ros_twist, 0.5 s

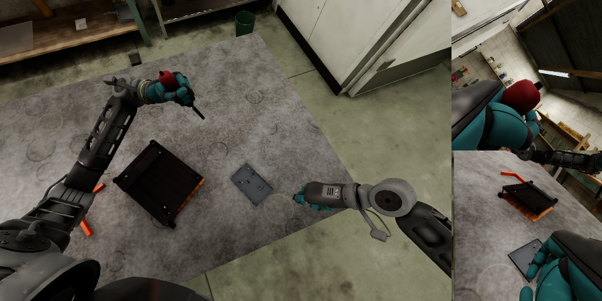R 362 -186 126, -12 -2 -99, -5 100 -1, 5, tips 17 33 106, 18 62 108, 7 43 74, -10 40 66. L 412 206 370, -52 -84 17, -83 46 -31, 0, tips 35 -62 103, 20 -36 70, 5 -35 69, -9 -31 64. Base. Camera 211 22 735, 33 14 -93, 40 -92 0

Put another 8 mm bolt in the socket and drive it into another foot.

right_twist: {linear: {x: 0.048, y: 0.103, z: -0.043}, angular: {x: -0.01, y: 0.12, z: -0.65}}
right_gripper: {position: 0.005}
right_thumb: {thumb_x: 0.000, thumb_y: 0.000, thumb_z: 0.000}
right_index: {index_x: 0.000, index_y: 0.000, index_z: 0.000}
right_middle: {middle_x: 0.000, middle_y: 0.000, middle_z: 0.000}
right_ring: {ring_x: 0.000, ring_y: 0.000, ring_z: 0.000}
left_twist: {linear: {x: 0.000, y: 0.000, z: 0.000}, angular: {x: 0.00, y: 0.00, z: 0.00}}
left_gripper: {position: 0.000}
left_thumb: {thumb_x: 0.000, thumb_y: 0.000, thumb_z: 0.000}
left_index: {index_x: 0.000, index_y: 0.000, index_z: 0.000}
left_middle: {middle_x: 0.000, middle_y: 0.000, middle_z: 0.000}
left_ring: {ring_x: 0.000, ring_y: 0.000, ring_z: 0.000}
cmd_vel: {linear: {x: 0.000, y: 0.000}, angular: {z: 0.000}}
